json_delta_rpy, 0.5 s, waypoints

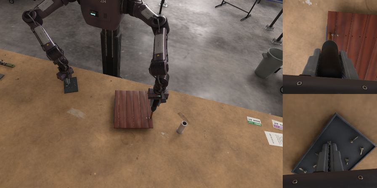R 442 -154 15, 0 0 -100, -95 32 0, 2. L 582 505 197, 2 1 -100, 27 -96 0, 33. Base. Camera 1228 452 1038, -64 -4 -77, -21 97 12

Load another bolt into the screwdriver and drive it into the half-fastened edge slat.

{"right": {"position": {"x": -0.3, "y": -0.2, "z": -1.7}, "rotation": {"roll": 0.1, "pitch": 0.0, "yaw": 0.1}, "grip": 0.00}, "left": {"position": {"x": -1.5, "y": 1.8, "z": -4.0}, "rotation": {"roll": 0.4, "pitch": 0.2, "yaw": 0.0}, "grip": 0.00}, "base": {"forward": 0.1, "left": 0.2, "turn_left": 0.0}}
